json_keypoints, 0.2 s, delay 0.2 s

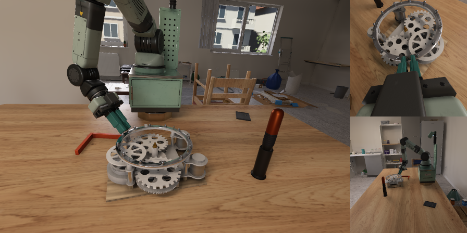R 384 -124 876, 42 59 -69, 81 -59 -1, 12. Camera 930 -52 1158, -90 16 -40, 15 99 6
{"arm": {"points": [334.2, -194.4, 959.6, 371.1, -114.2, 876.7, 397.1, -133.0, 876.3]}}

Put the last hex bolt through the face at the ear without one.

{"arm": {"points": [334.3, -194.4, 968.6, 371.1, -114.2, 885.7, 397.1, -133.0, 885.3]}}
